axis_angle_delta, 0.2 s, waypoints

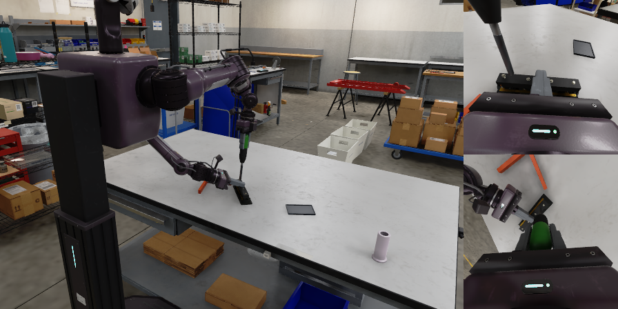R 608 -164 215, -14 1 -99, 99 0 -14, 34. L 542 -198 55, 65 -68 -35, -72 -69 0, 0. Base. Camera -656 -905 719, 79 50 -35, 54 -84 2

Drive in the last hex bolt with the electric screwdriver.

right position: 1.8 0.9 0.2; rotation: 0.12 0.99 0.02 1.1; gripper: 1.8
left position: -0.1 0.3 -0.9; rotation: 0.81 0.59 -0.02 1.5
base: 0.0 0.0 0.0
